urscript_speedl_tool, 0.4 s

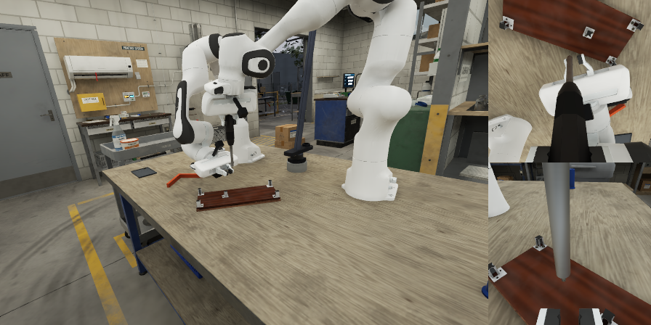R -87 310 872, 69 30 -66, -69 0 -72, 14. L -61 110 856, -14 96 24, -88 -1 -48, 28. Camera 1168, -2 30 95, 100 7 0

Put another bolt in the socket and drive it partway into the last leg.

speedl(in_tool([-0.012, -0.119, 0.107, -0.10, -0.43, 0.06]), a=5) # right
rq_move(210) # right
speedl(in_tool([0.054, -0.186, -0.031, 0.17, 0.03, 0.58]), a=5) # left
rq_move(255) # left
